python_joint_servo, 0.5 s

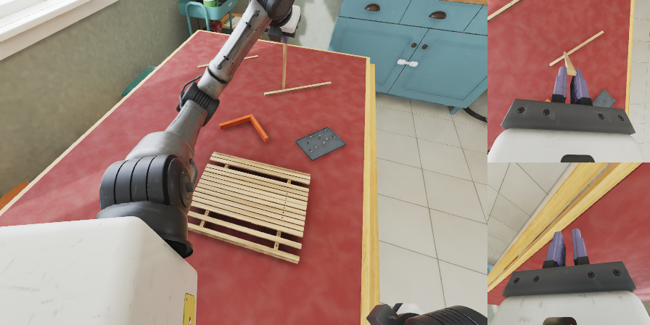R joints 91 15 -96 112 88 -84 -26, 405 19 65, 1 -1 -100, -84 -54 0, 16. L joints 6 67 45 103 34 -109 32, 343 738 271, 35 59 -73, 86 -51 0, 11. Torso joints 254. Base. Head 85 54. Camera 166 73 554, 5 59 -81, 100 -9 0
right.servo_j([1.584, 0.270, -1.684, 1.952, 1.537, -1.474, -0.454])
right.gripper.move(0.016)
left.servo_j([0.104, 1.167, 0.778, 1.798, 0.589, -1.899, 0.555])
left.gripper.move(0.011)
torso.move(0.254)
base.move(0.000, 0.000, 0.000)
head.move(1.485, 0.943)

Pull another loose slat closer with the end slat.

right.servo_j([1.584, 0.271, -1.684, 1.952, 1.537, -1.474, -0.455])
left.servo_j([0.010, 1.213, 0.756, 1.947, 0.736, -1.917, 0.715])
left.gripper.move(0.000)
head.move(1.482, 0.943)
